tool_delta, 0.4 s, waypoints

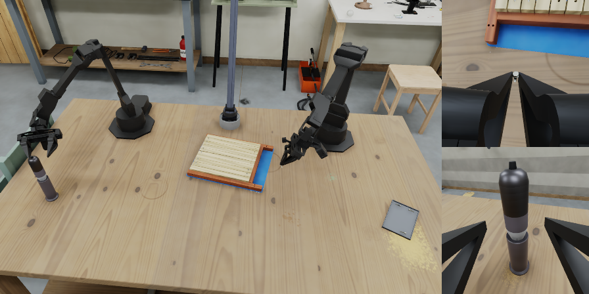R -666 840 895, 24 26 -94, -97 0 -25, 60. L 241 909 930, -45 88 -13, 17 22 96, 6. Camera 1005, 0 66 75, 100 0 0

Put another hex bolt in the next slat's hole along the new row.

R500500500 L575553534491522477496
